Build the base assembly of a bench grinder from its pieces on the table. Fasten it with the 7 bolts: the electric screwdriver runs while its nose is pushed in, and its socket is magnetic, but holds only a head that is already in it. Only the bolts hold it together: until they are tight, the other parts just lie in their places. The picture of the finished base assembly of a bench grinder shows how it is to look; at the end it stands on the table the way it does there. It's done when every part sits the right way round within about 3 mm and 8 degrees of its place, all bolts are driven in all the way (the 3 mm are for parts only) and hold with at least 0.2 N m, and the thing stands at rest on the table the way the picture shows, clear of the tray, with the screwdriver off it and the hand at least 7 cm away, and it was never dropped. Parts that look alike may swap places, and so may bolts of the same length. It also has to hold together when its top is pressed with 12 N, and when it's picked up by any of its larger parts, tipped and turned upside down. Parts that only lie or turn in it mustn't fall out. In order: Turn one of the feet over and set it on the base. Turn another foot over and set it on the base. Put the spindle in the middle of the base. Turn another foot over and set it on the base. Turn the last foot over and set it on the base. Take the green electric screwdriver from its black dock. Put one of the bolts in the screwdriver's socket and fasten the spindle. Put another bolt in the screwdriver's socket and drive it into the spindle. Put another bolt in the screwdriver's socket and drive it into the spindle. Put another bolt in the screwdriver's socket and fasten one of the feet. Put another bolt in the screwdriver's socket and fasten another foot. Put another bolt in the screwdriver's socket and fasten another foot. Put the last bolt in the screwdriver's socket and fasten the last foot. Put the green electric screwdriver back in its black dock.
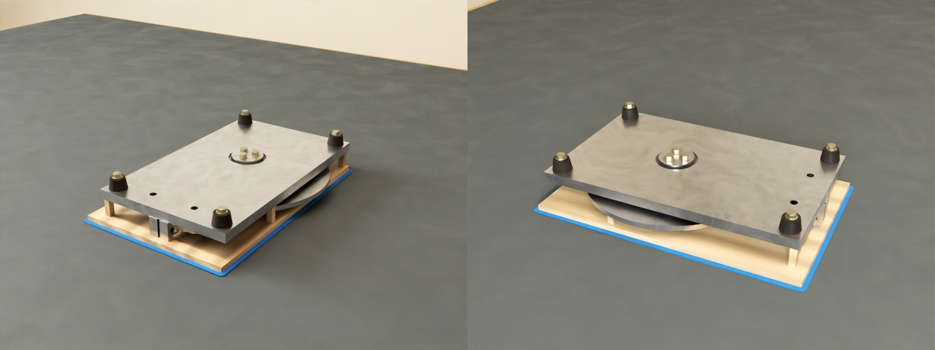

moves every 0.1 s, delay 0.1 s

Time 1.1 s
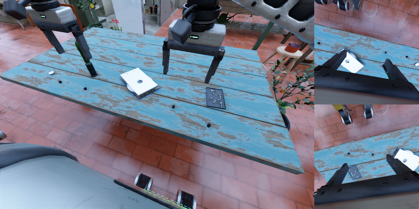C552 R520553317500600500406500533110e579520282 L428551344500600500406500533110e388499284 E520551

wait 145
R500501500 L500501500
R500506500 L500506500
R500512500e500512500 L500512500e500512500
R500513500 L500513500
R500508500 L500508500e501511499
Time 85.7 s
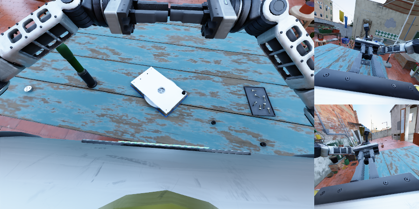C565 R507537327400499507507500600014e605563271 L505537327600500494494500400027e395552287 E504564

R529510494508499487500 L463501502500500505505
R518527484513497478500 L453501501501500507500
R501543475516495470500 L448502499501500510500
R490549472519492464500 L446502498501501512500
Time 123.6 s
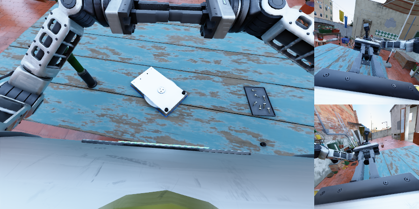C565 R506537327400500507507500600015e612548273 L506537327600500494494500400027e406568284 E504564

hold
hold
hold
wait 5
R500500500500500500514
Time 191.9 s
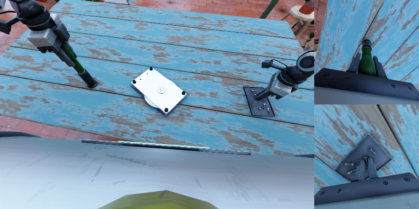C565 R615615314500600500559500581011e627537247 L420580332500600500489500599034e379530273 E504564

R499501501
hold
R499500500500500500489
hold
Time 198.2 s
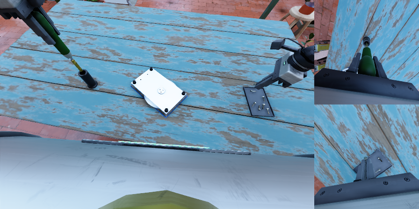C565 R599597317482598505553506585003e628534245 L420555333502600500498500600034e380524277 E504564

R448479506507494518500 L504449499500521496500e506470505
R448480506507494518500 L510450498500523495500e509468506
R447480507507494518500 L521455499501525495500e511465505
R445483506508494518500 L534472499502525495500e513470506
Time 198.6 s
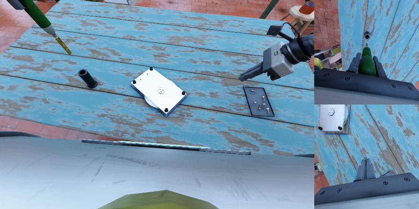C565 R576587320457590511543510590003e627534247 L422533332509600497529500596034e383512279 E504564

R444484506509494518500 L544488500503526494500
R444485507509495518500 L548502500503527493500e513494514
R444487507509496517500 L550511500503527493500
R444491506509496516500 L551514499504527493500
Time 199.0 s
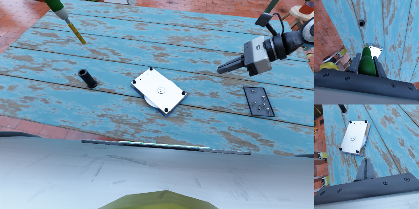C565 R549579323431571517532508595003e624540253 L442527332517598496568491573034e391503286 E504564

R445493507508496515500 L551514499504527493500e516504518
R446495506507497513500 L550513500505526493500
R451500506507498511500 L550513500505524493500
R458506507506499508500 L550512499505523493500e523504519
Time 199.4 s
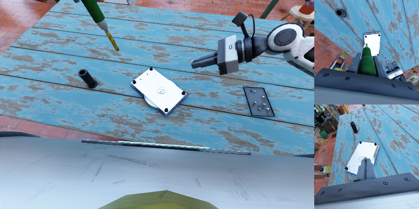C565 R525576325417553520525503597003e618550262 L464533332525597494589480540034e399505294 E504564

R468509507504499505500e485515516 L551510499505522494500
R481508504 L551507500505520494500
R492505503 L549506500505517495500
L542506500504513496500
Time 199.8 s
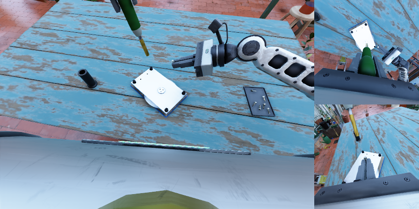C565 R513579328414546521524500597003e613554266 L484537332530595492595471511034e408506301 E504564

L533504500503509497500
L520503499502505498500
L510501499
L503500499500500499500
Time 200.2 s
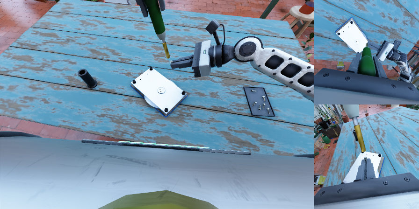C565 R512579328414546521524500597003e613555267 L498539331533594492594467496034e418507306 E504564

hold
hold
hold
hold
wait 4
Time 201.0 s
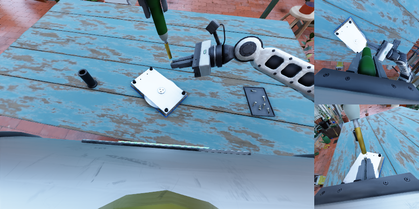C565 R513579328414546521524500597003e613555267 L499539331533594492594466496034e418508306 E504564

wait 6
L501500500
L501502499
L502505499
L502506498
L502506498
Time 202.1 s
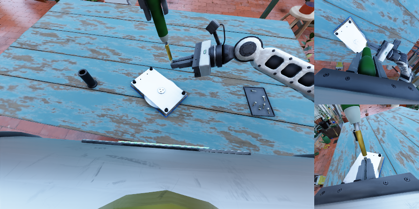C565 R513579328414546521524500597003e613555267 L500541331533594492594466496034e418508306 E504564

L502505499
L501503500497492500500
R499498500500500501500 L501502500493481501500
L501501499491473502500
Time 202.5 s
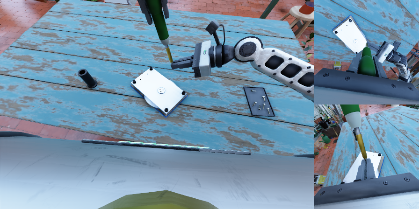C565 R513580328414547521524500597003e613555267 L500543331534594492594467510034e418509307 E504564

L501501499490469502500
L501501500489468502500
L500501501488468502500e499493498
L501502500489467502500
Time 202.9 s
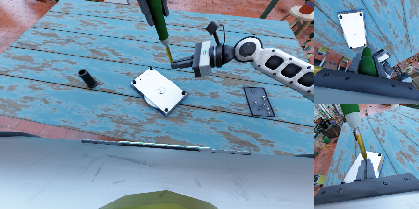C565 R513580328414546521524500597003e613555267 L500543331534594492579476556034e418507306 E504564

L501501500489467503500
L500500500489468503500
L500500501489468502500e499493498
L500500500491472502500
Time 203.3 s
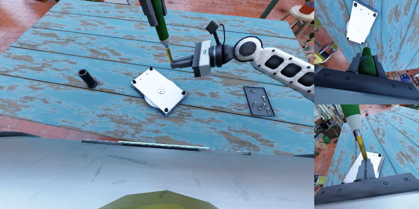C565 R512580328414546521524500597003e613555267 L500543331534594492548490587034e417505305 E504564

L501500500494480502500
L501500500498493501500
L501500500503506499500
L501500500504509499500
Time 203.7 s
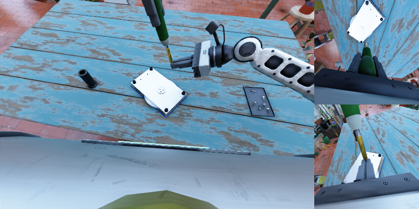C565 R512580328414546521524500597002e613555267 L500543331534594492529497596034e417504305 E504564

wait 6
L500500500
hold
hold
hold
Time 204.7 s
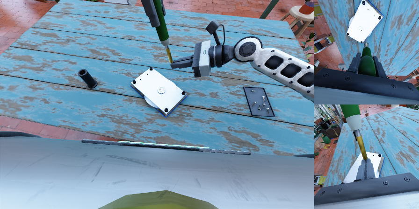C565 R512580328414546521524500597002e613555267 L501543331534594493535495593034e417504305 E504564

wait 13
R500500499500500500514
R500500499500500500511
hold
hold
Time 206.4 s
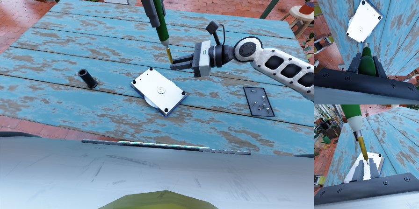C565 R512579328414546521524500597013e613555267 L501544331534594493535494593034e417504305 E504564

hold
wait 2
R503499500
R507497499 L500499499
R517492495500500498500 L501500497500501500500
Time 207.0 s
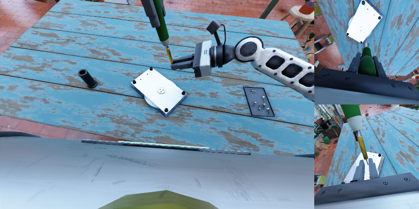C565 R513579328414546521524500597013e613555267 L501544331534594493535494593034e417504305 E504564

R528489492500499495500 L502502494501503501500
R541492494499499492500 L504508486504509505500
R549499495499499489503 L505516480507515509500
R553503497499498486500 L504528479509524514500e521495505
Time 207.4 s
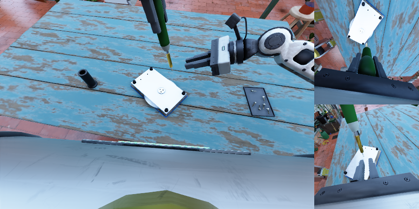C565 R528576325418554520523499597014e619549261 L502547326528596494544493589034e418504305 E504564

R553506498499498484495 L503536481509530518500
R554508499498498483500 L501535488506525516500
R554510499498497482500 L499529495503517510500
R553513499497497481500 L498520499502509505500
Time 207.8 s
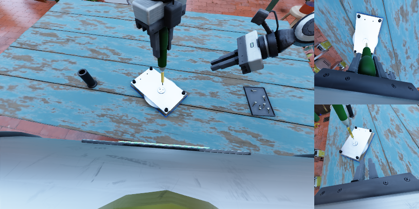C565 R551578324433572517520495598011e624540253 L503561320504600499575498566034e428503308 E504564

R554515499497497481500 L499511500
R553516498497497481500 L500504499500500500500
R552517498497497480500e502492499
R551518498497496480500
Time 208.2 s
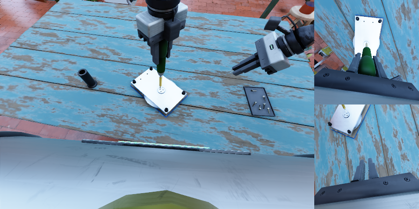C565 R574585324455589511514495599011e626537251 L502566320501600500578499562034e430506310 E504564

R551518498497496481500
R551520497497497483500
R550522498497497484500
R549524498497497485500
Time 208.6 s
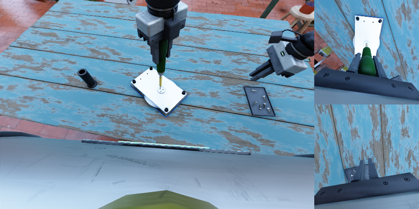C565 R597593323480598505507496600011e626535251 L502565320501600499578499563034e430506309 E504564

R545525498497498486500
R532528498498498489500
R517529498498498493500
R506521499499499496500
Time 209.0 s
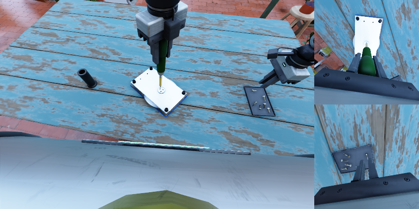C565 R614606322498600500503500600011e625538252 L502565320501600499578499563034e430506309 E504564

R501511501
R499505501
hold
hold
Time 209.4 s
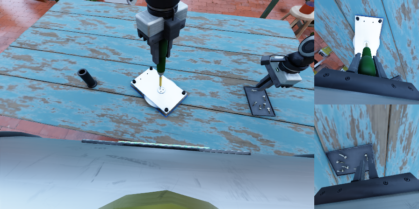C565 R614609322500600500503500600011e625539252 L502565320501600499578499563034e430506309 E504564

hold
hold
hold
hold
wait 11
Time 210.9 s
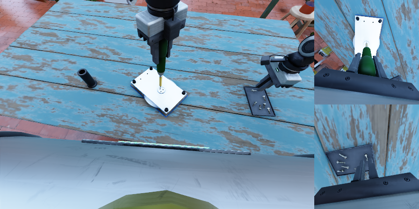C565 R614609322500600500503500600011e625539252 L502565320501600499578499563034e430506309 E504564

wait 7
L500500500
L499501500
L499503500
L499504500e500498500
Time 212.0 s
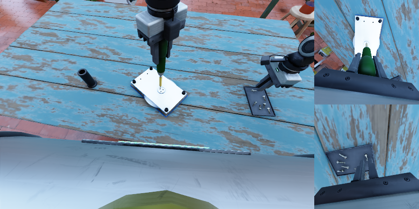C565 R614609322500600500503500600011e625539252 L502566320501600499578499563034e430506309 E504564

L500504500
L500503499
L500504499
L500503500
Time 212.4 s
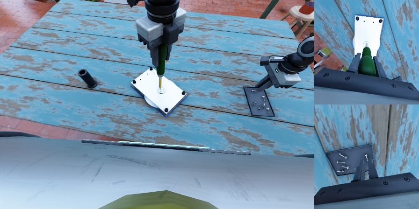C565 R614610322500600500503500600011e625539253 L502568320501600499578499563034e430507310 E504564

L500503500
L500504500
L500504500
L500503500
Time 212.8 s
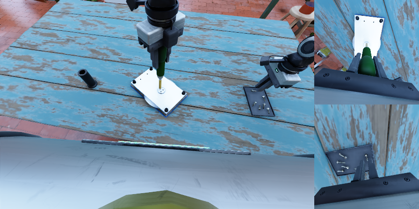C565 R614610322500600500503500600011e625539253 L502570320501600499578499563034e430508310 E504564

L500502500
L500502500
L500504500
L500499500
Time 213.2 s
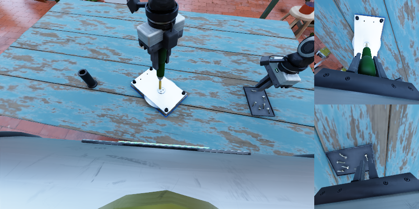C565 R614610322500600500503500600011e625539253 L502571320501600499578499563034e430508310 E504564

hold
hold
hold
hold
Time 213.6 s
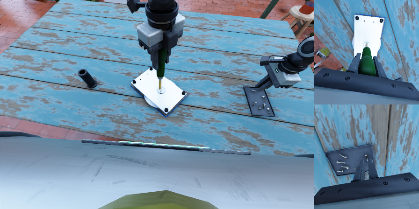C565 R614610322500600500503500600011e625539253 L502571320501600499578499563034e430508310 E504564

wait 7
R500502500 L500501500
R500503500 L500502500
R500504500 L500505500
R500505501 L500506500
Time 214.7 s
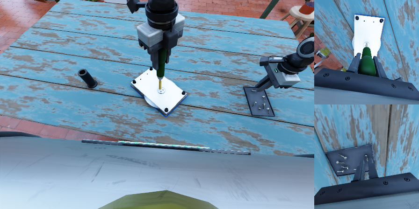C565 R614610322500600500503500600011e625539253 L502571320501600499578499563034e430508310 E504564

R500505501 L500505500
R500505501
R500505501
R501505501 L500504500
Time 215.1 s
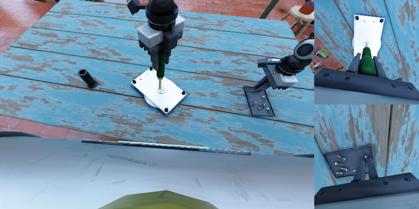C565 R614613323500600500503500600011e624540254 L502572320501600499578499563034e430509310 E504564

R501504500
R500504500 L500504500
R500504500
R500504501 L500504500
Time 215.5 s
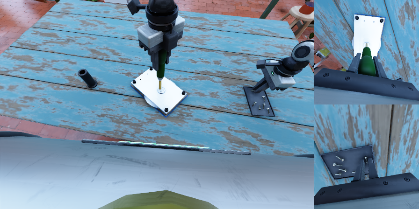C565 R614614323500600500503500600011e624541254 L502572320501600499578499563034e430509310 E504564

R500503501
R500502500 L500504500
R500501500
L500504500
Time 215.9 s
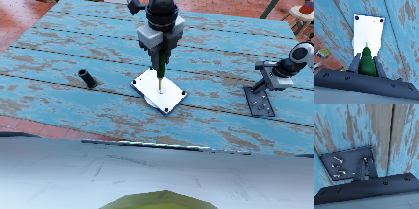C565 R614616323500600500503500600011e624541254 L502572320501600499578499563034e431509310 E504564

R500500500500500500489
hold
L500504500
hold
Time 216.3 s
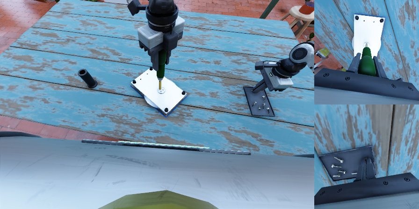C565 R614616323500600500503500600003e624541254 L502572320501600499578499563034e431509310 E504564

L500504500
hold
L500504500
hold
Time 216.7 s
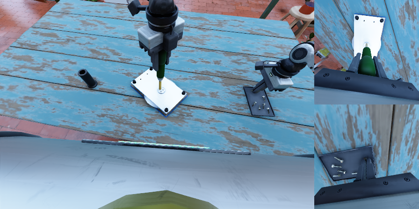C565 R614616323500600500503500600003e624541254 L502573320501600499578499563034e431509310 E504564

L500504500
L500505500
hold
hold
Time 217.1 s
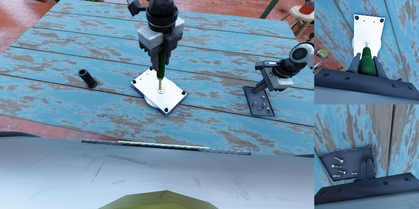C565 R614616323500600500503500600003e624541254 L502573320501600499578499563034e431509310 E504564

L500505500
hold
hold
hold
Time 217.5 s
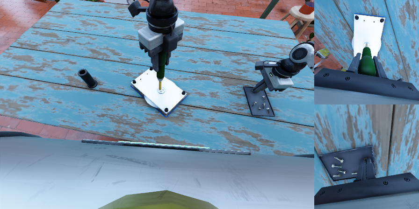C565 R614616323500600500503500600003e624541254 L502573320501600499578499563034e431510310 E504564

hold
L500505500
hold
hold
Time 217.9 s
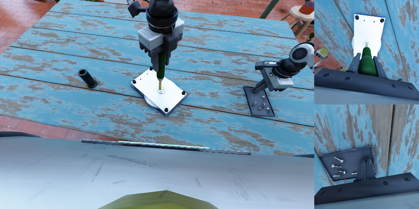C565 R614616323500600500503500600003e624541254 L502573320501600499577499563034e431510310 E504564

hold
hold
hold
hold
hold
hold
L500504500
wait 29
R500497501 L500501500
R499492501 L500496500
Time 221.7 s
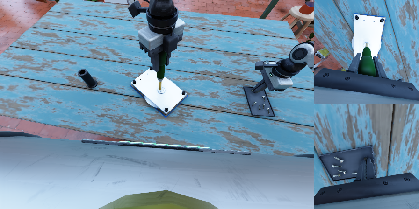C565 R614616323500600500503500600003e624541254 L502573320501600500578499563034e431510311 E504564

R498481501500501502500 L501486500500504498500
R496470500501501505500 L501473500499510495500
R481465500502502508500 L501459504499520490500
R464467501503502511500 L498454509500528486500e478493493
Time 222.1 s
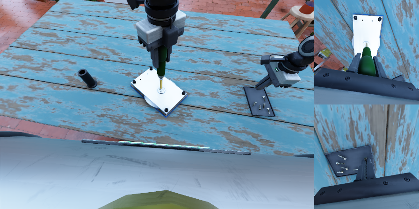C565 R613608323497600501503499600003e625539252 L503567319504600499582497557034e429508310 E504564

R454472501503502513500 L497453513501532484500
R451475501502503515500 L497453515503532484500
R449478502503503517500 L496462517503527486500
R447478503503503518500 L494473519503519490500
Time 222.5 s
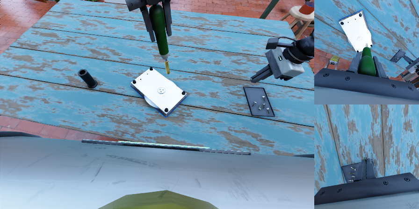C565 R595595323479598506508496600003e626537251 L502547325525597494596476516034e420507307 E504564

R446479502503503519500 L494485514502511494500
R446480502503503520500 L497493508502505497500
R446482503503504520500e499502503 L499497503
R446484503503504519500
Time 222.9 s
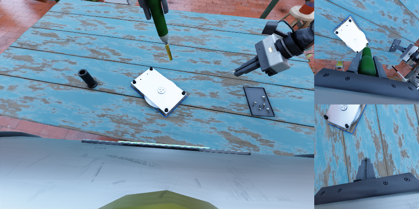C565 R572585324453587511514494599003e626538251 L499540331534594491594466496034e418508306 E504564

R445485503503503519500
R445488502502502519500
R446490503502502518500
R446491503502502517500
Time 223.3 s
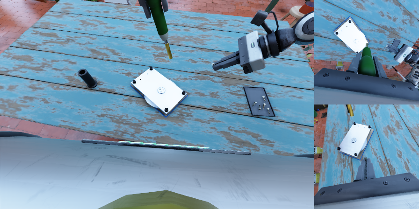C565 R548579325431570517520496598003e624541255 L499539331534594491594466496034e418508306 E504564

R446493502501502515500
R447497502501502513500
R454504504501501511500
R463509506501501508500
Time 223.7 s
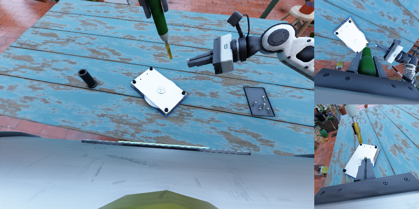C565 R524576326417553520523499597003e618550262 L499539331533594491594466496034e418508306 E504564

R476509505501501504500
R488506503
R496503501
R499501500
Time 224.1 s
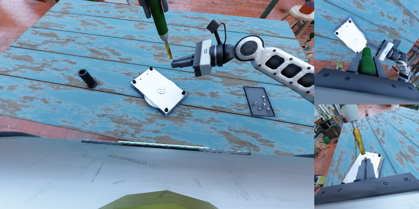C565 R512579328414546521524500597003e612556267 L499539331533594492594466496034e418508306 E504564

hold
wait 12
L499500501
L499502501
L500504501e499500500
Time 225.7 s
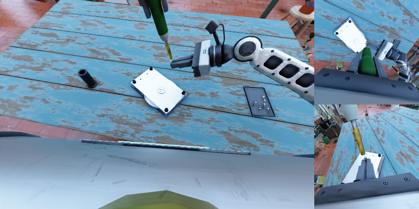C565 R512579328414546521524500597003e612556267 L499539331533594491594466496034e418508306 E504564

L501506501
L502506501
L502505500
L502503499497493500500
